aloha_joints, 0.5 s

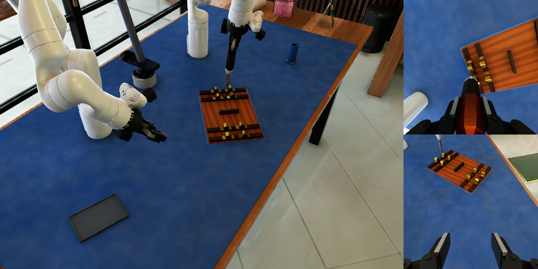R joints -63 25 -30 117 -29 59 128, 381 -373 960, 15 62 -77, 97 -25 0, 60. L joints 47 25 14 93 -5 77 129, 367 100 982, -19 15 -97, 33 -92 -21, 30. Camera 875 -878 1617, -40 60 -70, 84 55 0
[0.817, 0.441, 0.252, 1.620, -0.087, 1.336, 2.243, 0.35, -1.107, 0.435, -0.527, 2.042, -0.501, 1.037, 2.242, 0.70]

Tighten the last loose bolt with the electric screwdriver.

[0.836, 0.441, 0.247, 1.650, -0.077, 1.298, 2.217, 0.00, -1.107, 0.434, -0.527, 2.043, -0.501, 1.036, 2.242, 0.70]
